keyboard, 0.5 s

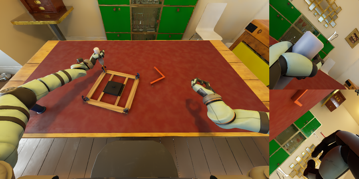R 354 368 304, 54 1 84, -84 5 54, 1, tips 15 29 90, 15 50 92, 6 36 62. L -186 367 520, 99 -7 15, 15 7 -99, 0, tips 31 -55 86, 16 -29 61, 4 -28 60. Base. Head 0 46. Camera 540, 0 84 55, 100 0 0

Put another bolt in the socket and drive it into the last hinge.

L> index 1 0 1
